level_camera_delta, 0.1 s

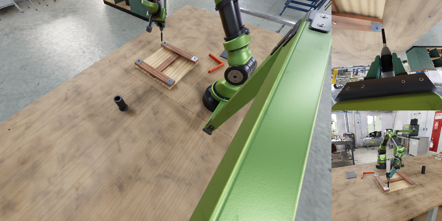R -29 364 814, 20 73 65, -95 0 30, 32. Camera 527, 0 88 47, 100 0 0

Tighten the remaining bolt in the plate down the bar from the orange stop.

R499500499501500500490
